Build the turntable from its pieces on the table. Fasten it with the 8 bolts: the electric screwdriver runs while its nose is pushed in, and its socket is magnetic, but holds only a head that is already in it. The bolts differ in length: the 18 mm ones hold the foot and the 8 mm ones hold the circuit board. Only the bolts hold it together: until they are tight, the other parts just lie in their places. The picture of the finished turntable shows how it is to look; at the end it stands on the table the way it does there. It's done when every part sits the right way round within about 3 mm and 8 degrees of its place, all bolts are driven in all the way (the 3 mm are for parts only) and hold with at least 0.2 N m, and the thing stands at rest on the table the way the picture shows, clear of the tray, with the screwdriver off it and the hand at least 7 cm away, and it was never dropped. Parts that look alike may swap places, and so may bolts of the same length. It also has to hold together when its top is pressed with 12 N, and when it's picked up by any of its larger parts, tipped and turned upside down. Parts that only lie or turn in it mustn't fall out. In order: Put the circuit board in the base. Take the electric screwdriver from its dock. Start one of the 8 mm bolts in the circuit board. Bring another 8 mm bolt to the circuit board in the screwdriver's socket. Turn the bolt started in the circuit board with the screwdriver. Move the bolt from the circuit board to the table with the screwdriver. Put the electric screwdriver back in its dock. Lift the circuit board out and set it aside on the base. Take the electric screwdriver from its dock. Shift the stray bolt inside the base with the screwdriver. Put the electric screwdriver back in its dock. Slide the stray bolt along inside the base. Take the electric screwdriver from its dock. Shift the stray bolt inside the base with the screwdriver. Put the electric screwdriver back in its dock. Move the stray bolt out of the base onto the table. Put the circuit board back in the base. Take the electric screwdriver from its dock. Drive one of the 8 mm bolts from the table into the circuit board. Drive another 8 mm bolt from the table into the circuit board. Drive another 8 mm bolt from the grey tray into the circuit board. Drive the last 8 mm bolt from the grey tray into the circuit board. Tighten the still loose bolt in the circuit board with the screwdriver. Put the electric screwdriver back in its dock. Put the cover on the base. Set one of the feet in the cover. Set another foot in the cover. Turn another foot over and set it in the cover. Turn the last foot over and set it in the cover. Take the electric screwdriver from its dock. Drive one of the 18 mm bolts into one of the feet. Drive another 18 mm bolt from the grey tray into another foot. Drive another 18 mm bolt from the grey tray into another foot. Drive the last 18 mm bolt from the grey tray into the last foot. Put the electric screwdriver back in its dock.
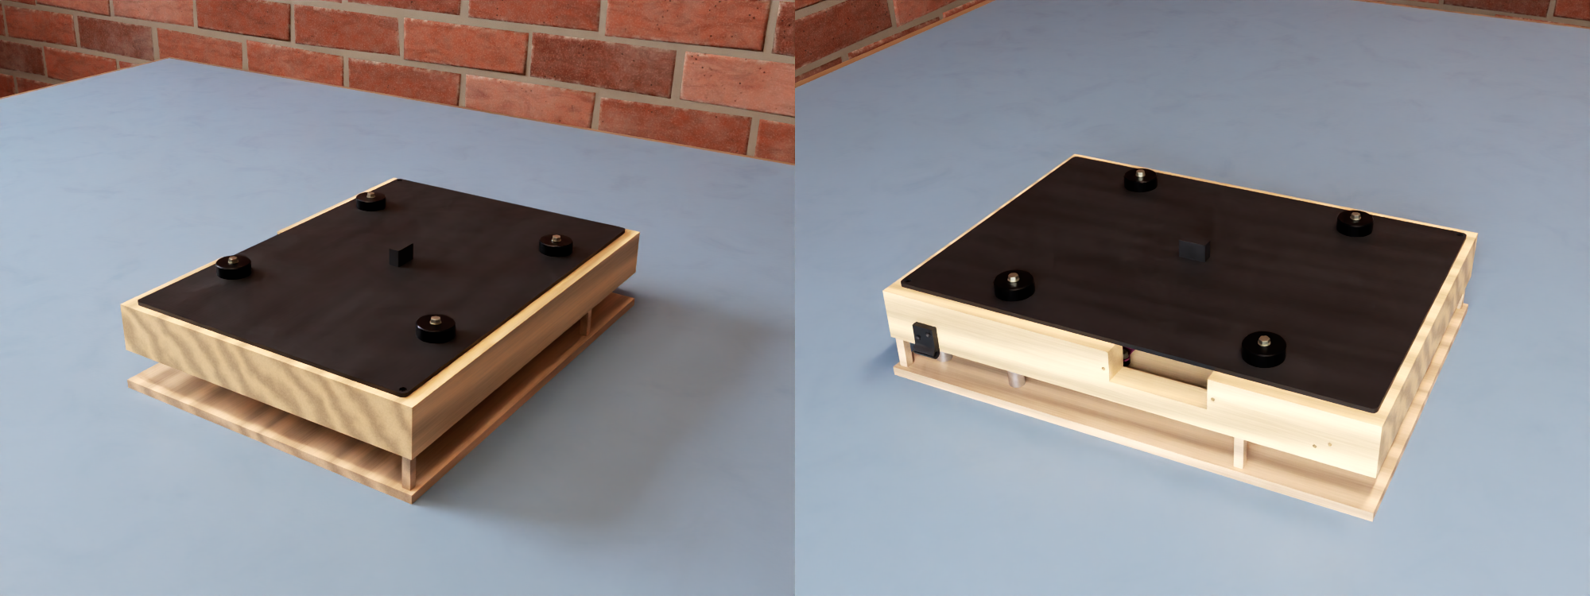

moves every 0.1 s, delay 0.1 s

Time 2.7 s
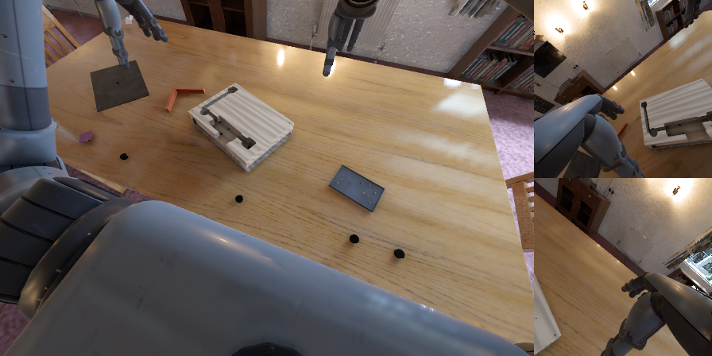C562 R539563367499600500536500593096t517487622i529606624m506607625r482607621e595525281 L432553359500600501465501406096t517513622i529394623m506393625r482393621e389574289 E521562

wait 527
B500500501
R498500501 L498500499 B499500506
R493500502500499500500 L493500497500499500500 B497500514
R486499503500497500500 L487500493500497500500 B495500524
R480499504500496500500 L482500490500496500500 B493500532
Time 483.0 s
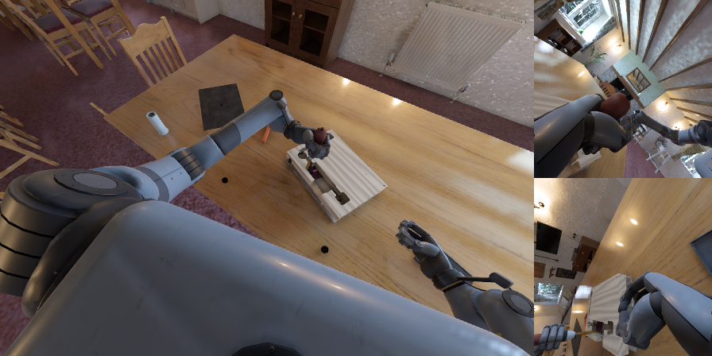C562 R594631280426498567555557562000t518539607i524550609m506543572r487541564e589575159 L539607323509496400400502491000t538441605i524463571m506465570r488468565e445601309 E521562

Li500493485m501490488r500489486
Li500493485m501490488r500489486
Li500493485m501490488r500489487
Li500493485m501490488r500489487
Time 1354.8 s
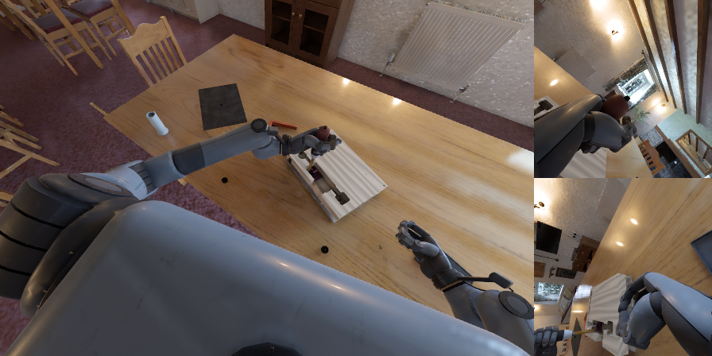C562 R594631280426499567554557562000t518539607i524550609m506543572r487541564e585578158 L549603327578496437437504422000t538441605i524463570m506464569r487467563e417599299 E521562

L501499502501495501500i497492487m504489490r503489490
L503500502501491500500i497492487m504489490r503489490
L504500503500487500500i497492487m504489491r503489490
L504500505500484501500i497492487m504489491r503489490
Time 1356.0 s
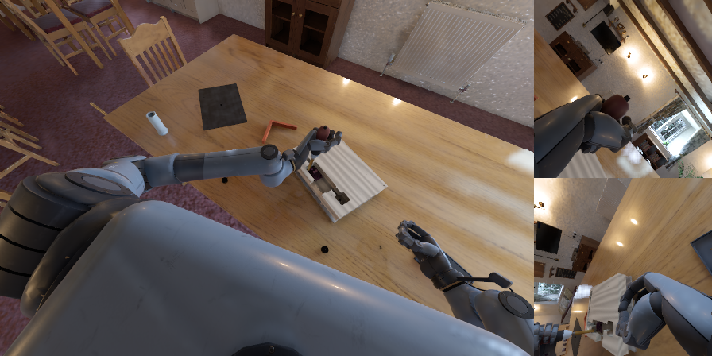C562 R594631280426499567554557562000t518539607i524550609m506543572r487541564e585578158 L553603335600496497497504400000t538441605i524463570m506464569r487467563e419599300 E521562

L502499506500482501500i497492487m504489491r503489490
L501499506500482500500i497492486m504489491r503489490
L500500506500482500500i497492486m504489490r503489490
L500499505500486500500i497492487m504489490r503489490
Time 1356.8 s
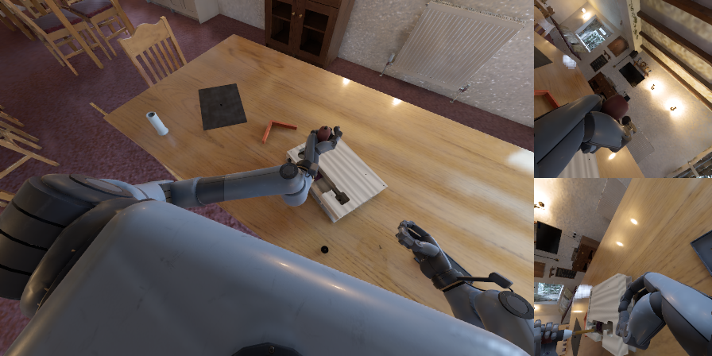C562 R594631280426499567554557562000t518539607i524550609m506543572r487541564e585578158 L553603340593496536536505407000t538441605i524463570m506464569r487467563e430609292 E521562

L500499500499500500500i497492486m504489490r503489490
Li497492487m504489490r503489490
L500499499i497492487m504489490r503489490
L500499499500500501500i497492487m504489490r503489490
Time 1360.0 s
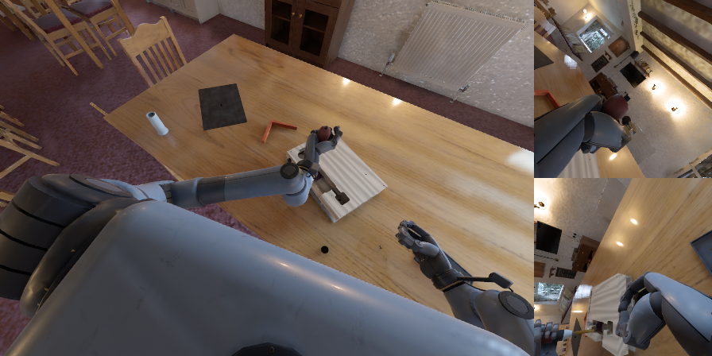C562 R594631280426499567554557562000t518539607i524550609m506543572r487541564e585578158 L553603340593496536536504407000t538441605i524463570m506464569r487467563e430609292 E521562

Li497492486m504489490r503489490
Li497492486m504489490r503489490
Li497492487m504489490r503489490
Li497492487m504489491r504489490
Li497492487m504489491r504489490
Li497492487m504489491r504489490
Li497492486m504489490r504489490
Li497492486m504489490r504489490
Li497492487m504489490r504489490
Li497492487m504489490r504489490
Li497492487m504489491r504489490
Li497492487m504489491r504489490
Li497492487m504489491r504489490
Li497492486m504489490r504489490
Li497492486m504489490r504489490
Li497492487m504489490r504489490
Li497492487m504489490r504489490
Li497492487m504489490r504489490
Li497492487m504489491r504489490
Li497492487m504489491r504489490
Li497492487m504489491r504489490
Li497492486m504489490r504489490
Li497492486m504489490r504489490
Li497492487m504489490r504489490
Li497492487m504489490r504489490
Li497492487m504489491r504489490
Li497492487m504489491r504489490
Li497492486m504489491r504489490
Li497492486m504489490r504489490
Li497492487m504489490r504489490
Li497492487m504489490r504489490
Li497492487m504489490r504489490
Li497492487m504489490r504489490
Li497492487m504489491r504489490
Li497492487m504489491r504489490
Li497492486m504489491r504489490
Li497492486m504489490r504489490
Li497492487m504489490r504489490
Li497492487m504489490r504489490
Li497492487m504489490r504489490
Li497492486m504489490r504489490
Li497492486m504489491r504489490
Li497492487m504489491r504489490
Li497492487m504489491r504489490
Li497492487m504489490r504489490
Li497492486m504489490r504489490
Li497492486m504489490r504489490
Li497492487m504489491r504489490
Li497492487m504489491r504489490
Li497492487m504489491r504489490
Li497492486m504489490r504489490
Li497492486m504489490r504489490
Li497492487m504489490r504489490
Li497492487m504489490r504489490
Li497492487m504489490r504489490
Li497492487m504489491r504489490
Li497492487m504489491r504489490
Li497492487m504489491r504489490
Li497492486m504489490r504489490
Li497492486m504489490r504489490
Li496492487m504489490r504489490
Li497492487m504489490r504489490
Li497492487m504489491r504489490
Li497492487m504489491r504489490
Li496492487m504489491r504489490
Li496492486m504489490r504489490
Li496492486m504489490r504489490
Li496492487m504489490r504489490
Li496492487m504489490r504489491
Li496492487m504489490r504489491
Li496492487m504489491r504489490
Li496492486m504489491r504489490
Li496492486m504489490r504489490
Li496492487m504489490r504489490
Li496492487m504489490r504489490
Li496492487m504489490r504489490
Li496492487m504489490r504489490
Li496492487m504489491r504489490
Li496492487m504489491r504489490
Li496492486m504489491r504489490
L500500500i496492486m504489490r504489490
L501500501499500502500i496492487m504489490r504489490
L503501502499500503500i496492487m504489490r504489490
L505502503498500505500i496492487m504489490r504489490
L507504503497500507500i496492487m504489490r504489490
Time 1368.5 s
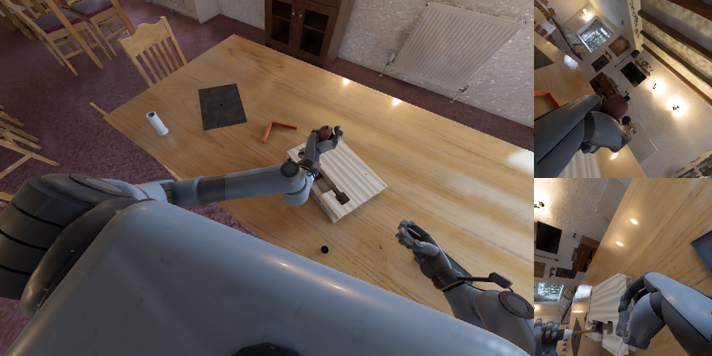C562 R594631280426499567554557562000t518539607i524550609m506543572r487541564e585578158 L554604341593499536536504407000t538441605i524463570m506464569r487467563e431609293 E521562

L507504504497500507500i496492486m504489490r504489490
L507504505497500507500i496492486m504489491r504489490
L507505505497500507500i496492487m504489491r504489490
L508505505497500507500i496492487m504489491r504489490
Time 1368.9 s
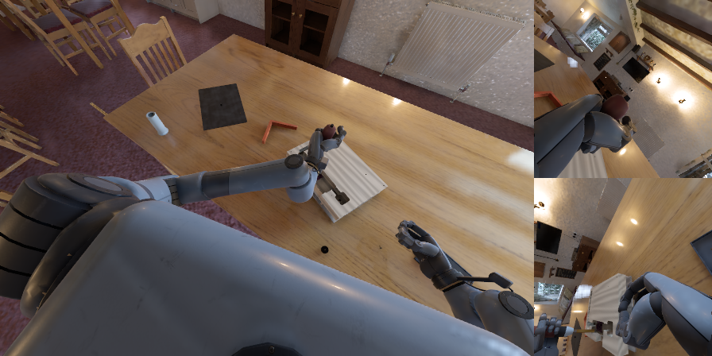C562 R594631280426499567554557562000t518539607i524550609m506543572r487541564e585578158 L557606343593510536536503407000t538441605i524463570m506464569r487467563e434608296 E521562

L508504504497500508500i496492487m504489490r504489490
L507504503497501507500i496492486m504489490r504489490
L504504503498501505500i496492486m504489490r504489490
L502504503499500504500i496492487m504489490r504489490e503496507
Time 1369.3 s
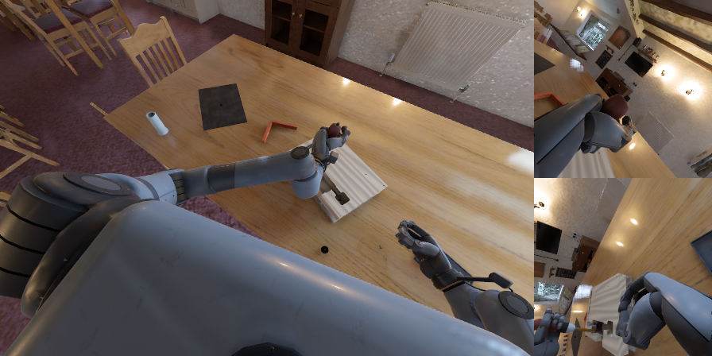C562 R594631280426499567554557562000t518539607i524550609m506543572r487541564e585578158 L560609344592520535535502406000t538441605i524463570m506464569r487467563e437607300 E521562

L500503502i496492487m504489491r504489490
Li496492487m504489491r504489490
L498500500i496492487m504489491r504489490
Li496492486m504489490r504489490
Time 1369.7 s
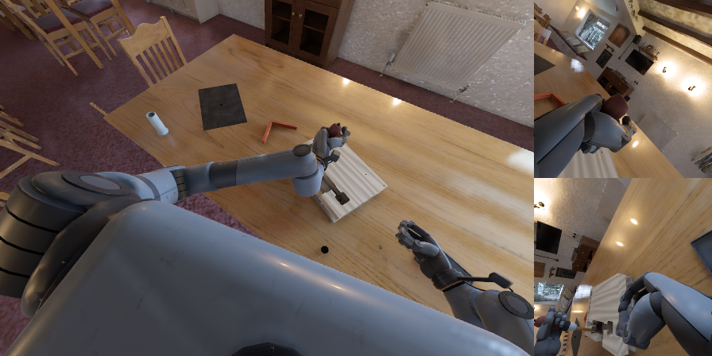C562 R594631280426499567554557562000t518539607i524550609m506543572r487541564e585578158 L561610345591522535535503406000t538441605i524463570m506464569r487467563e437606301 E521562

Li496492486m504489490r504489490
Li496492487m504489490r504489490
L500500499500500502500i496492487m504489490r504489490
Li496492487m504489490r504489490
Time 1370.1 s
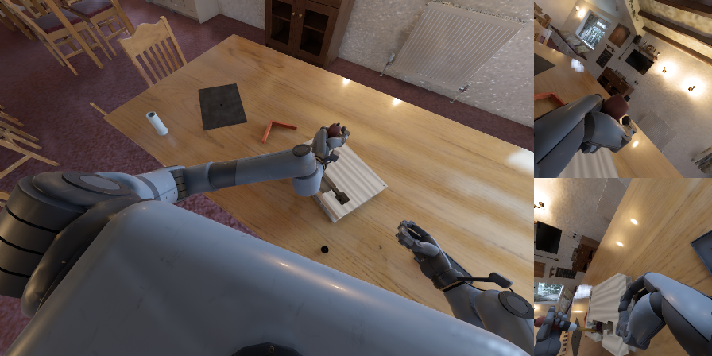C562 R594631280426499567554557562000t518539607i524550609m506543572r487541564e585578158 L560610345591522535535503407000t538441605i524463570m506464569r487467563e437606301 E521562

Li496492487m504489490r504489490
L499500500i496492487m504489491r504489490
Li496492487m504489491r504489490
L499501500i496492487m504489490r504489490
Li496492486m504489490r504489490
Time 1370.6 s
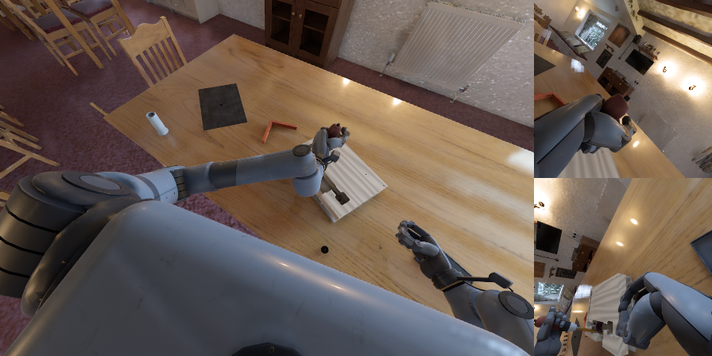C562 R594631280426499567554557562000t518539607i524550609m506543572r487541564e585578158 L560611345591522535535503407000t538441605i524463570m506464569r487467563e437606300 E521562

L500501499i496492486m504489490r504489490
L500501499i496492487m504489490r504489490
Li496492487m504489490r504489490
L499501500i496492487m504489491r504489491
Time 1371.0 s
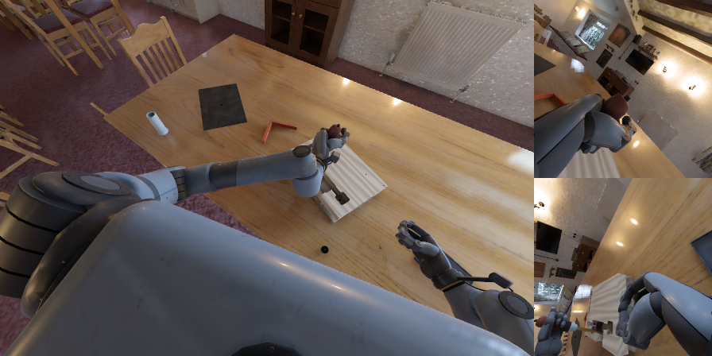C562 R594631280426499567554557562000t518539607i524550609m506543572r487541564e585578158 L561611345591523535535503407000t538441605i524463570m506464569r487467563e438606300 E521562

Li496492487m504489491r504489491
Li496492486m504489491r504489490
Li496492486m504489490r504489490
Li496492486m504489490r504489490
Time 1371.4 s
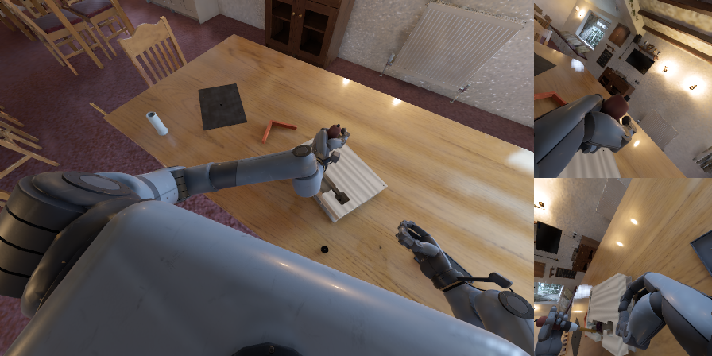C562 R594631280426499567554557562000t518539607i524550609m506543572r487541564e585578158 L561611345591523535536503407000t538441605i524463570m506464569r487467563e438606300 E521562

Li496492486m504489490r504489490
Li496492486m504489490r504489491
Li496492486m504489490r504489491
Li496492486m504489490r504489491
Li496492486m504489490r504489490
Li496492486m504489490r504489490
Li496492486m504489490r504489490
Li496492486m504489490r504489490
Li496492486m504489491r504489491
Li496492486m504489491r504489491
Li496492486m504489491r504489491
Li496492486m504489490r504489490
Li496492486m504489490r504489490
Li496492486m504489490r504489490
Li496492486m504489490r504489490
Li496492486m504489490r504489490
Li496492486m504489490r504489490
Li496492486m504489490r504489490
Li496492486m504489490r504489491
Li496492486m504489490r504489491
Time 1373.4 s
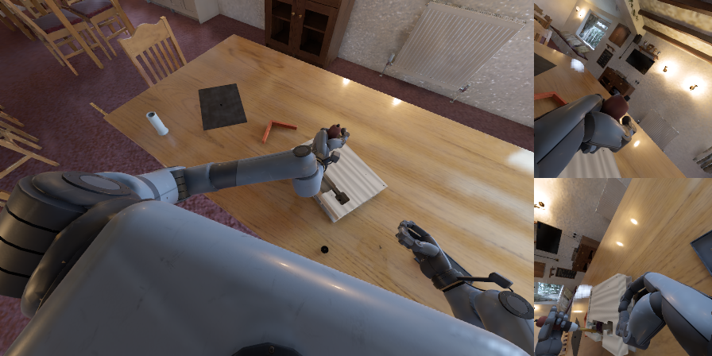C562 R594631280426499567554557562000t518539607i524550609m506543572r487541564e585578158 L561611345591523535536503407000t538441605i524463570m506464569r487467563e438606300 E521562

Li496492486m504489490r504489491
Li496492486m504489490r504489490
Li496492486m504489490r504489490
Li496492486m504489491r504489490
Li496492486m504489491r504489490
Li496492486m504489490r504489490
Li496492486m504489490r504489490
Li496492486m504489490r504489490
Li496492486m504489490r504489491
Li496492486m504489490r504489491
Li496492486m504489490r504489491
Li496492486m504489490r504489490
Li496492486m504489490r504489490
Li496492486m504489490r504489490
Li496492486m504489491r504489490
Li496492486m504489491r504489490
Li496492486m504489491r504489491
Li496492486m504489490r504489491
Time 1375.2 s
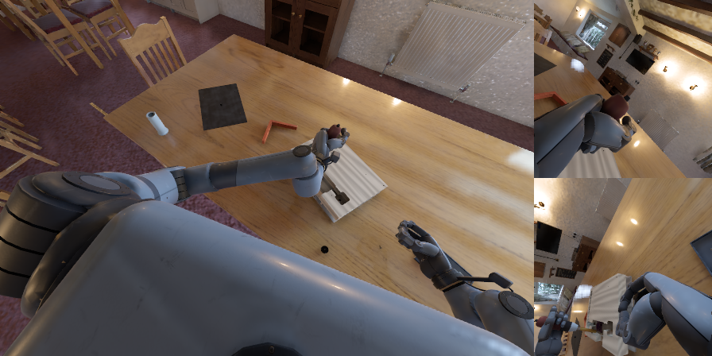C562 R594631280426499567554557562000t518539607i524550609m506543572r487541564e585578158 L561611345591523535536503407000t538441605i524463570m506464569r487467563e438606300 E521562

Li496492486m504489490r504489490
Li496492486m504489490r504489490
Li496492486m504489490r504489490
Li496492486m504489490r504489490
Li496492486m504489490r504489490
Li496492486m504489490r504489490
Li496492486m504489490r504489490
Li496492486m504489490r504489491
Li496492486m504489490r504489491
Li496492486m504489491r504489491
Li496492486m504489491r504489490
Li496492486m504489490r504489490
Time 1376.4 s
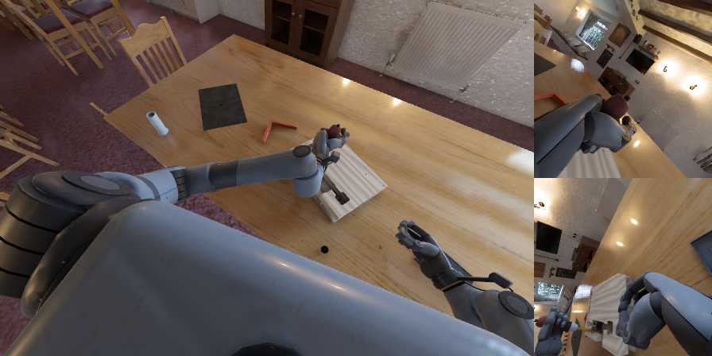C562 R594631280426499567554557562000t518539607i524550609m506543572r487541564e585578158 L561611345591523535536503407000t538441605i524463570m506464569r487467563e438606300 E521562

Li496492486m504489490r504489490
Li496492486m504489490r504489490
Li496492486m504489490r504489490
Li496492486m504489490r504489490
Li496492486m504489490r504489490
Li496492486m504489490r504489490
Li496492486m504489490r504489490
Li496492486m504489490r504489491
Li496492486m504489491r504489491
Li496492486m504489491r504489491
Li496492486m504489490r504489490
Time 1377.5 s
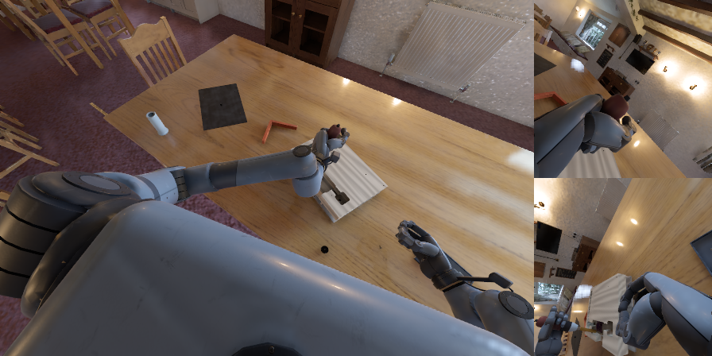C562 R594631280426499567554557562000t518539607i524550609m506543572r487541564e585578158 L561611345591523535536503407000t538441605i524463570m506464569r487467563e438606301 E521562

Li496492486m504489490r504489490
Li496492486m504489490r504489490
Li496492486m504489490r504489490
Li496492486m504489490r504489490
Li496492486m504489490r504489490
Li496492486m504489490r504489490
Li496492486m504489490r504489490
Li496492486m504489490r504489490
Li496492486m504489490r504489490
Li496492486m504489491r504489490
Li496492486m504489491r504489491
Li496492486m504489491r504489491
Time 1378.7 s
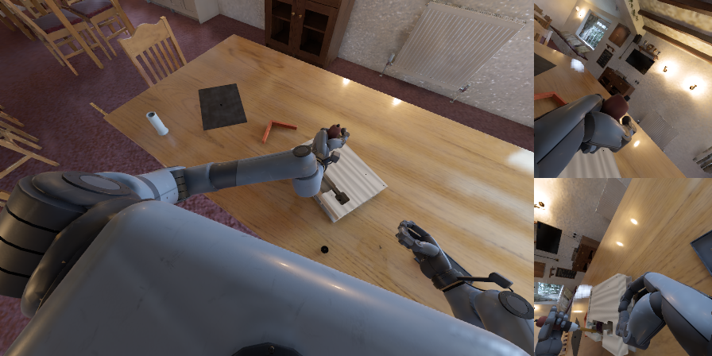C562 R594631280426499567554557562000t518539607i524550609m506543572r487541564e585578158 L561611345591523535536503407000t538441605i524463570m506464569r487467563e438606300 E521562

Li496492486m504489490r504489490
Li496492486m504489490r504489490
Li496492486m504489490r504489490
Li496492486m504489490r504489490
Li496492486m504489490r504489490
Li496492486m504489490r504489490
Li496492486m504489490r504489490
Li496492486m504489490r504489490
Li496492486m504489490r504489490
Li496492486m504489490r504489490
Li496492486m504489490r504489490
Li496492486m504489490r504489491
Li496492486m504489490r504489491
Li496492486m504489491r504489490
Li496492486m504489491r504489490
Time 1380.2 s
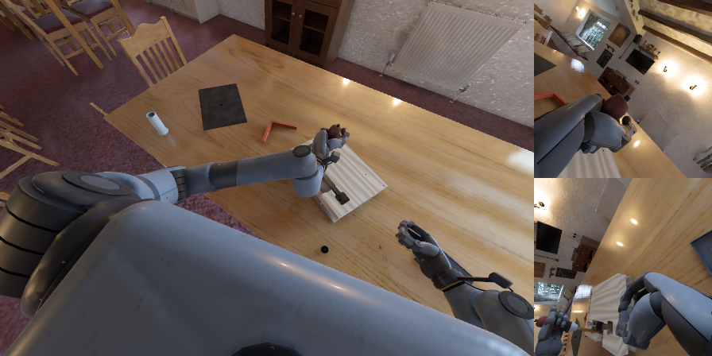C562 R594631280426499567554557562000t518539607i524550609m506543572r487541564e585578158 L561611345591523535536503407000t538441605i524463570m506464569r487467563e438606300 E521562

Li496492486m504489490r504489490
Li496492486m504489490r504489490
Li496492486m504489490r504489490
Li496492486m504489490r504489490
Li496492486m504489490r504489490
Li496492486m504489490r504489490
Li496492486m504489490r504489490
Li496492486m504489490r504489490
Li496492486m504489490r504489491
Li496492486m504489491r504489491
Li496492486m504489491r504489490
Li496492486m504489490r504489490
L500499500i496492486m504489490r504489490
Li496492486m504489490r504489490
L500498499i496492486m504489490r504489490
L500497498i496492486m504489490r504489490
L500496499i496492486m504489490r504489490
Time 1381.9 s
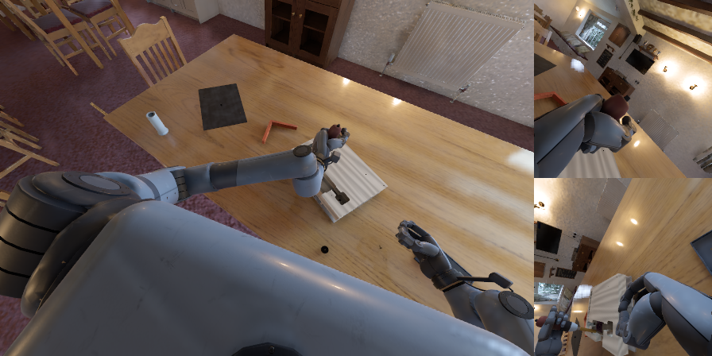C562 R594631280426499567554557562000t518539607i524550609m506543572r487541564e585578158 L561611345591523535536503407000t538441605i524463570m506464569r487467563e438606300 E521562

Li496492486m504489490r504489491
Li496492486m504489491r504489491
Li496492486m504489491r504489490
Li496492486m504489490r504489490
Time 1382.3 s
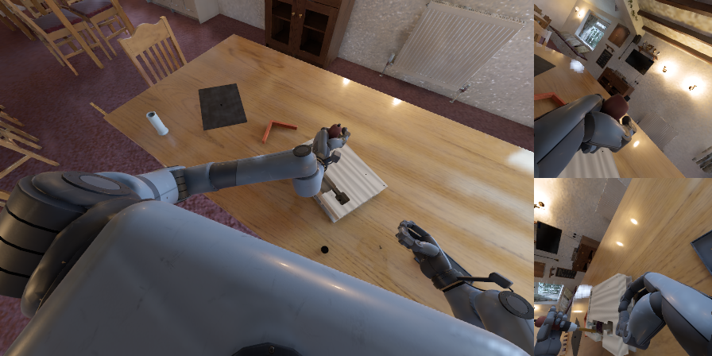C562 R594631280426499567554557562000t518539607i524550609m506543572r487541564e585578158 L561610345591523535535503406000t538441605i524463570m506464569r487467563e438606300 E521562

Li496492486m504489490r504489490
Li496492486m504489490r504489490
Li496492486m504489490r504489490
L499498499500500500500i496492486m504489490r504489490
L498496498500500499500i496492486m504489490r504489490
L497495497501500498500i496492486m504489490r504489490
L496495496502500497500i496492486m504489490r504489490
L495494495502500497500i496492486m504489491r504489490
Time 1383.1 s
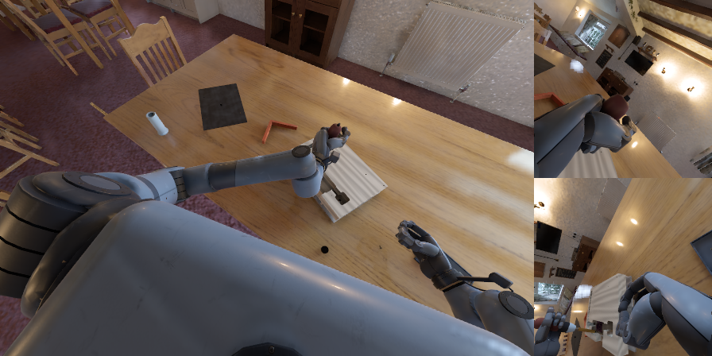C562 R594631280426499567554557562000t518539607i524550609m506543572r487541564e585578158 L560609344592519535535503406000t538441605i524463570m506464569r487467563e436607299 E521562

L495493495502500496500i496492486m504489491r504489490
L495494495503501496500i496492486m504489491r504489490
L495494494503504496500i496492486m504489490r504489490
L494493492502508494500i496492486m504489490r504489490
